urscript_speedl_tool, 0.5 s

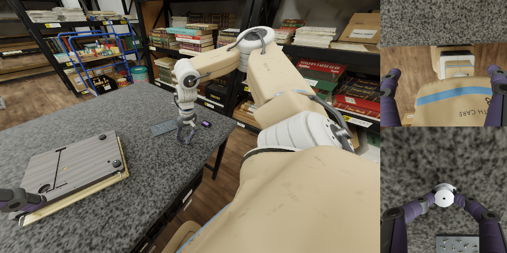R -14 449 415, 0 100 0, -89 0 -46, 24, tips 0 -20 145, 0 21 147. L -239 169 -5, 0 100 0, 64 0 77, 126, tips 0 75 146, 0 -74 147. Base. Head -50 42. Camera 1253, 0 67 74, 100 0 0

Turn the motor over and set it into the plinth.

speedl(in_tool([-0.003, 0.001, -0.093, -0.01, 0.00, 0.00]), a=5) # right
rq_move(236) # right
set_thumb([0.000, 0.000, 0.000]) # right
set_index([0.000, 0.000, 0.000]) # right
speedl(in_tool([-0.001, -0.001, 0.000, 0.00, 0.00, 0.00]), a=5) # left
rq_move(0) # left
set_thumb([0.000, 0.000, 0.000]) # left
set_index([0.000, 0.000, 0.000]) # left
set_base([0.000, 0.000, 0.000])
set_head([0.00, 0.00])
